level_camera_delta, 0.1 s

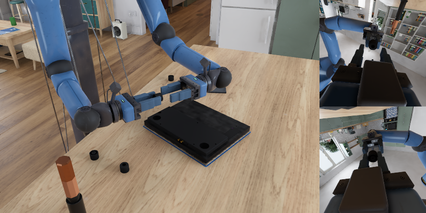R -33 447 777, 87 0 49, -49 0 87, 28. L 14 446 805, -87 0 -49, 49 -1 -87, 50. Base. Camera 638, -2 52 85, 100 4 0

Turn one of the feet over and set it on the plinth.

R500500500500500500472 L492500494 B500500500
